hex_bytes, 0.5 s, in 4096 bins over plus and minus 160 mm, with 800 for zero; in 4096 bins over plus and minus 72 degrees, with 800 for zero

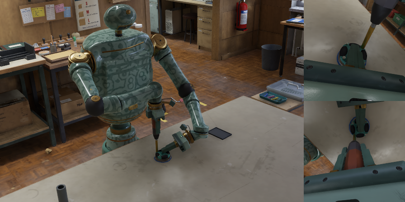R -18 882 1604, 0 100 0, 39 0 -92, 31. L 17 992 1587, -90 33 -27, -28 1 96, 0. Base. Camera 1797, -2 41 91, 100 4 0

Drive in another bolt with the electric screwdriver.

8068087F1800800800CE2800800800800800800FF5800800800
